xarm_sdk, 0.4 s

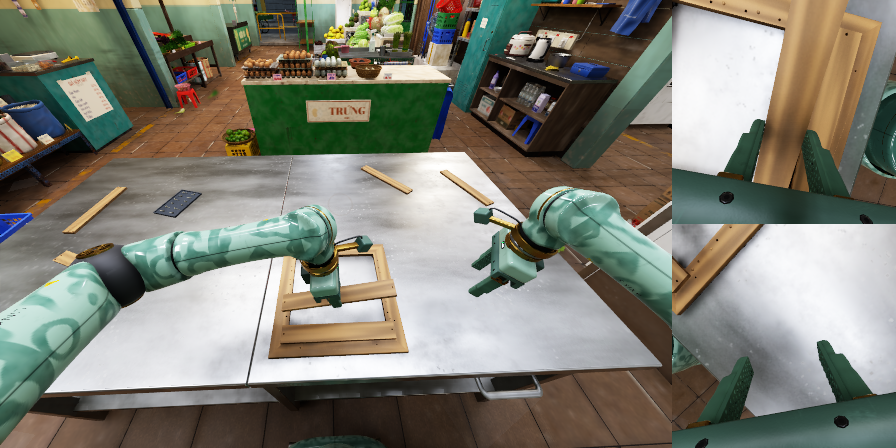R 422 -324 135, 10 18 -98, 87 -50 -1, 64. L 415 -13 101, 0 -21 -98, -100 0 0, 38. Base. Head -2 45. Camera 168 -3 565, 71 -3 -71, -4 -100 0
right.set_servo_cartesian([422.1, -324.2, 134.8, -179.6, -12.0, 59.8])
right.set_gripper_position(497)
left.set_servo_cartesian([415.2, -12.5, 101.0, -179.7, -12.2, -90.1])
left.set_gripper_position(295)
base.move(0.0, 0.0, 0.0)
head.move(-2.2, 44.9)

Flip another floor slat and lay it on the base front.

right.set_servo_cartesian([422.1, -324.0, 135.1, -179.6, -12.1, 59.9])
left.set_servo_cartesian([404.9, -14.7, 57.4, -179.2, -0.3, -90.1])
left.set_gripper_position(220)
